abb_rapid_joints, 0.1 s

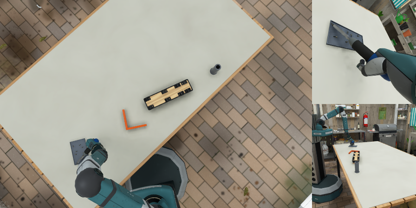R joints -37 54 121 -27 -16, 419 278 34, 4 -18 -98, 64 76 -11, 0, tips 36 62 103, 20 35 71, 6 35 70. Torso joints 710. Base. Camera 432 -86 1386, 11 -3 -99, -22 -98 1
MoveAbsJ [-37.1,53.7,121.4,-26.6,-16.3], vmax, fine, tool0;
g_MoveTo 0.0;
Set_thumb [35.7,62.4,102.7];
Set_index [19.5,34.9,71.2];
Set_middle [5.5,35.5,70.1];
Set_torso [710.3];
Set_base [0.0,0.0,0.0];

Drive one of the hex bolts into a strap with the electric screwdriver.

MoveAbsJ [-37.5,55.2,122.9,-33.5,-16.7], vmax, fine, tool0;
Set_thumb [34.2,65.0,101.3];
Set_index [21.5,44.8,57.0];
Set_middle [6.4,44.6,51.8];
